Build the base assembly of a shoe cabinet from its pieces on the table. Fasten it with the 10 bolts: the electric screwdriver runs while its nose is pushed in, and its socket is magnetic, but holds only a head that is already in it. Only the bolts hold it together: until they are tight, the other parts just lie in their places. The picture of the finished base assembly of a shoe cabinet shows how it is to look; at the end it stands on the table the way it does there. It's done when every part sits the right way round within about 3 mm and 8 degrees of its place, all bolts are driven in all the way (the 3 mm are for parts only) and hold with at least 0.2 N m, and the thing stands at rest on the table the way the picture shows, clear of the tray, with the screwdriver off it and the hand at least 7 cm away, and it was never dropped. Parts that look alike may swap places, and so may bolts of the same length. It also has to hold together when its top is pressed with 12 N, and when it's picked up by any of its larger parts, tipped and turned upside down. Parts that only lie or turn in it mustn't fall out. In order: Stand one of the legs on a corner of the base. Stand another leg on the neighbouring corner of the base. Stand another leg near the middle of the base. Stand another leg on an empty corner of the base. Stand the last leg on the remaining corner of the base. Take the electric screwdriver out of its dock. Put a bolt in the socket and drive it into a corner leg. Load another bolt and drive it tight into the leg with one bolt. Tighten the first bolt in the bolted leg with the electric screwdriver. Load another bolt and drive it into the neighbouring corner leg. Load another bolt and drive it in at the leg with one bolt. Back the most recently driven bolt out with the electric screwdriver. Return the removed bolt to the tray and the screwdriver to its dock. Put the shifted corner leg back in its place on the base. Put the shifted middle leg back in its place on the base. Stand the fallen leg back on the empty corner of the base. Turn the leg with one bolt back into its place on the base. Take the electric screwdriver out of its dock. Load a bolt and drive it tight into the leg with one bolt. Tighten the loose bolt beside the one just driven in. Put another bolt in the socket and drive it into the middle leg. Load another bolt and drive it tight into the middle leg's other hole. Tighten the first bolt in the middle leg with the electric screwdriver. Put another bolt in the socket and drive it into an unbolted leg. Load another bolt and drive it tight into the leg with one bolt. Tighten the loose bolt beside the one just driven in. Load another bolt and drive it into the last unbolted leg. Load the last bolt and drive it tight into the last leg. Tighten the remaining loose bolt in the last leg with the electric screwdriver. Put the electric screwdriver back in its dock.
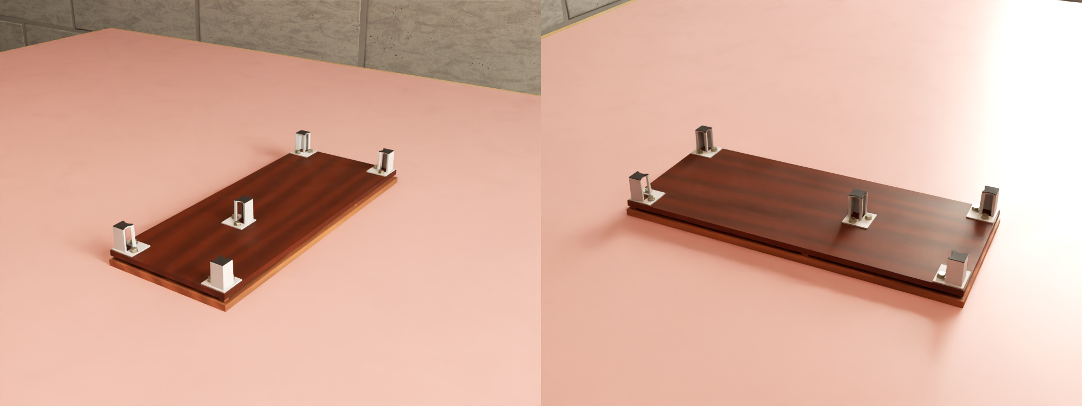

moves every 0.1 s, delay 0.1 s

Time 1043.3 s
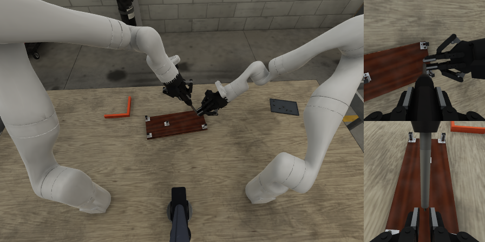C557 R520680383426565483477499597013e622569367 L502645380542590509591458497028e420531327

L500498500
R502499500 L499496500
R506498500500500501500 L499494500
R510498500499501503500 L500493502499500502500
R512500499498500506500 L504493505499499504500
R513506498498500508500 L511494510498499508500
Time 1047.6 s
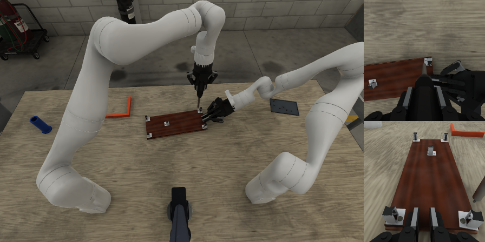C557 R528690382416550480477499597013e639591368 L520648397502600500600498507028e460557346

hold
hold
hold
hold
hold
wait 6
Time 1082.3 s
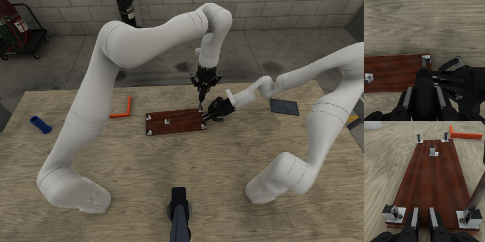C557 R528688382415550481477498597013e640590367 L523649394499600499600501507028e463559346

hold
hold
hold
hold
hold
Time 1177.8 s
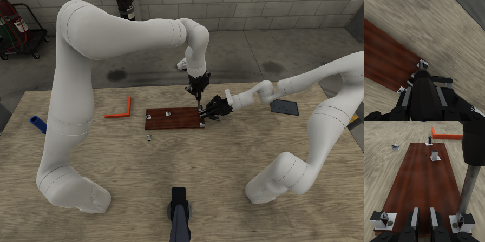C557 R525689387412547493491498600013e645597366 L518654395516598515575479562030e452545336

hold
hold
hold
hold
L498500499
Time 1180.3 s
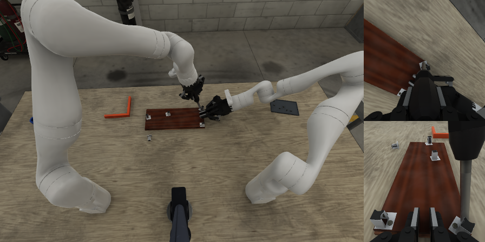C557 R525690387412548493491499600013e645597366 L514655391526593525572464560028e445537328

hold
hold
hold
hold
hold
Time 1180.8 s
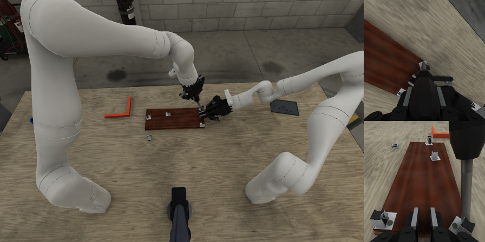C557 R525690387412548493491499600013e645597366 L514655391526593525572464560028e445537328

hold
hold
hold
hold
hold
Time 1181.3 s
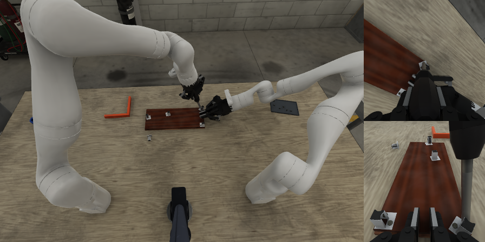C557 R525690387412548493491499600013e645597366 L514655391526593525571464560028e445537328

hold
hold
hold
hold
hold
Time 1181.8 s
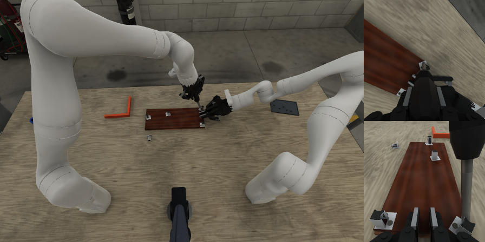C557 R525690387412548493491499600013e645597366 L514655391526593525572464560028e445537328

hold
hold
hold
hold
hold
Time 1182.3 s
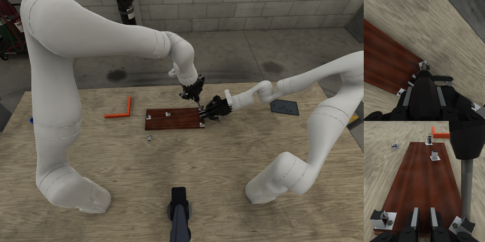C557 R525690387412548493491499600013e645597366 L514655391526593525572464560028e445537328

hold
hold
hold
hold
hold
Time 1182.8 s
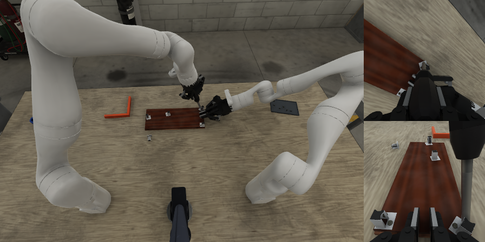C557 R525690387412548493491499600013e645597366 L514655391526593525572464560028e445537328

hold
hold
hold
hold
hold
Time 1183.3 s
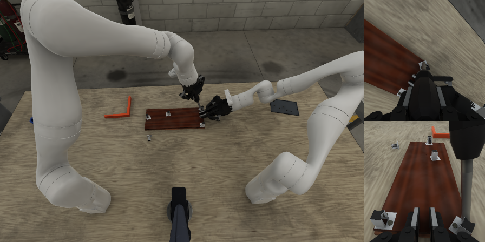C557 R525690387412548493491499600013e645597366 L514655391526593525572464560028e445537328

hold
hold
hold
hold
hold
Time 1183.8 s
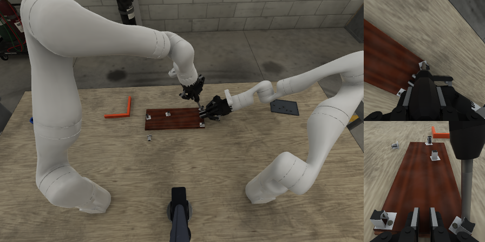C557 R525690387412548493491499600013e645597366 L514655391526593525572464560028e445537328

hold
hold
hold
hold
hold
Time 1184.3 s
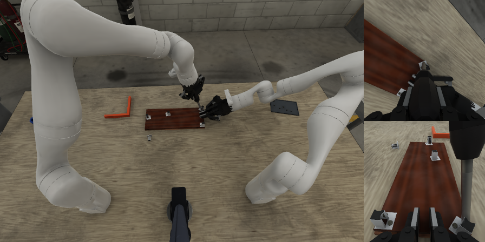C557 R525690387412548493491499600013e645597366 L514655391526593525572464560028e445537328

hold
hold
hold
hold
hold
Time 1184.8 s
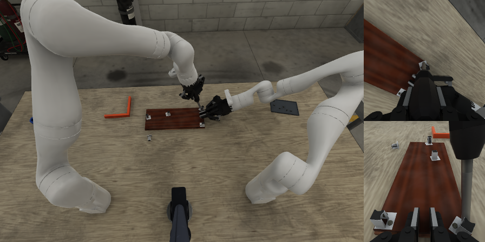C557 R525690387412548493491499600013e645597366 L514655391526593525572464560028e445537328

hold
L499498500
L499496500
L499495500
L500496499
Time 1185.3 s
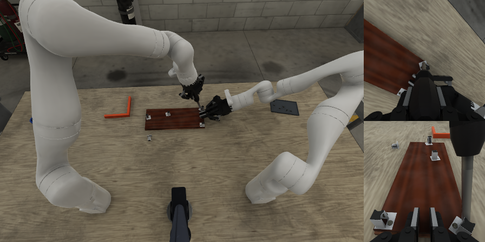C557 R525690387412548493491499600013e645597366 L514654391526593525572464560028e444537328

L499496499
L500496499
hold
L500499500
hold
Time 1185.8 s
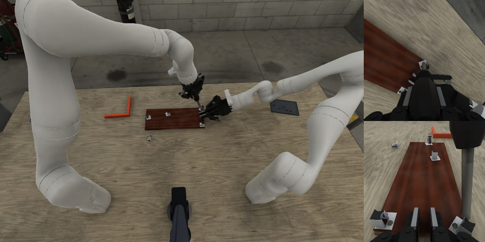C557 R525690387412548493491499600013e645597366 L513653391526593525571464560028e444536327

hold
hold
hold
hold
hold
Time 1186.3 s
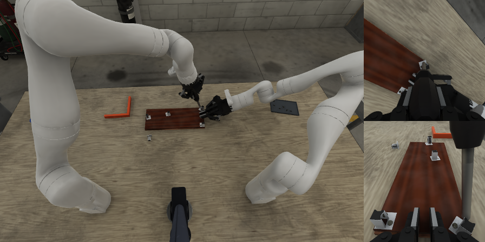C557 R525690387412548493491499600013e645597366 L513653391526593525571464560028e444536327

hold
hold
L500499500
L499496499
L499494499
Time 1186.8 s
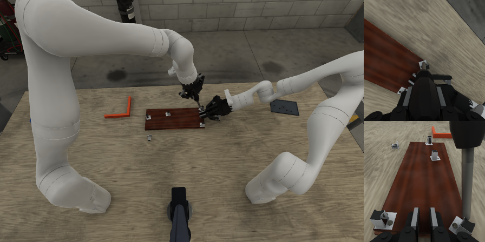C557 R525690387412548493491499600013e645597366 L513653391526593525572464560028e444536327

L499492499
L498494499
L498493499
L498495499
hold
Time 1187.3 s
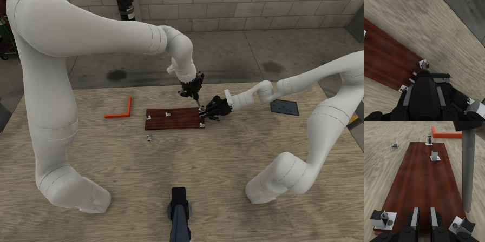C557 R525690387412548493491499600013e645597366 L512649390526593525571464560028e442535325

L500499499
hold
L500499500
hold
hold
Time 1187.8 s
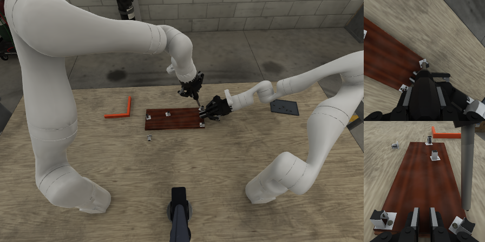C557 R525690387412548493491499600013e645597366 L512649390526593525572464560028e442535325

hold
hold
hold
hold
hold
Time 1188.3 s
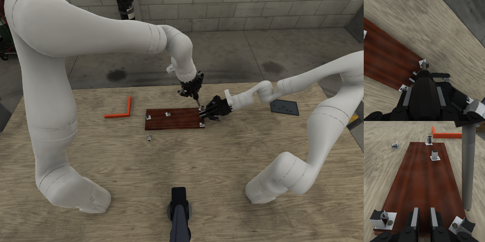C557 R525690387412548493491499600013e645597366 L512649390526593525571464560028e442535325

hold
hold
hold
hold
hold
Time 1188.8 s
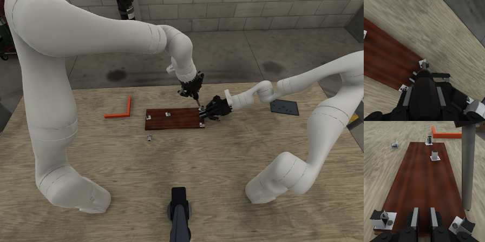C557 R525690387412548493491499600013e645597366 L512649390526593525572464560028e442535325

hold
hold
hold
hold
hold
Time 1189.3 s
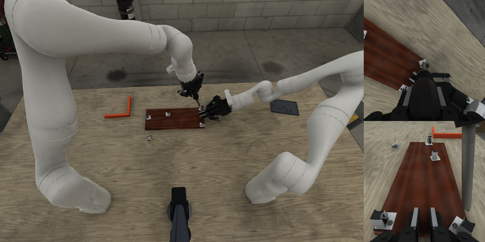C557 R525690387412548493491499600013e645597366 L512649390526593525572464560028e442535325

hold
hold
hold
hold
hold
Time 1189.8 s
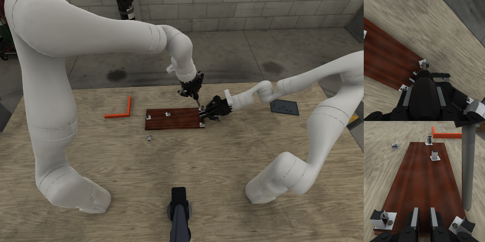C557 R525690387412548493491499600013e645597366 L512649390526593525572464560028e442535325

hold
hold
hold
hold
hold
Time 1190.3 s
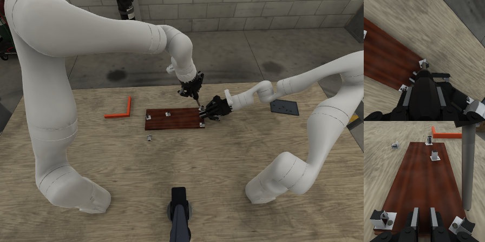C557 R525690387412548493491499600013e645597366 L512649390526593525572464560028e442535325

hold
hold
hold
hold
hold
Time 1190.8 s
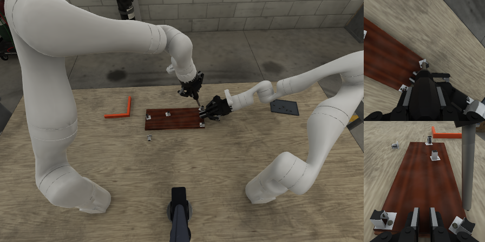C557 R525690387412548493491499600013e645597366 L512649390526593525571464560028e442535325

hold
hold
hold
hold
hold
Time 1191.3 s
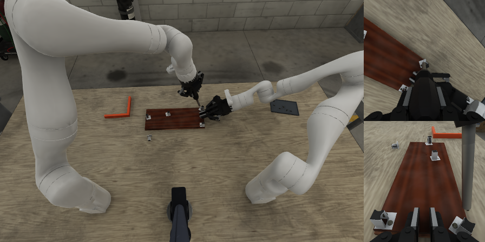C557 R525690387412548493491499600013e645597366 L512649390526593525571464560028e442535325

hold
hold
hold
hold
hold
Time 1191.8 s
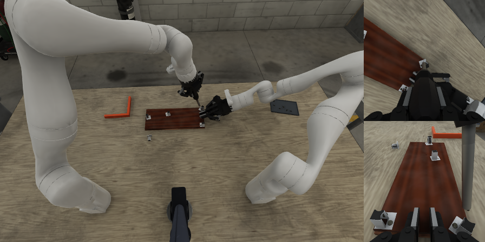C557 R525690387412548493491499600013e645597366 L512649390526593525572464560028e442535325

hold
hold
hold
hold
hold
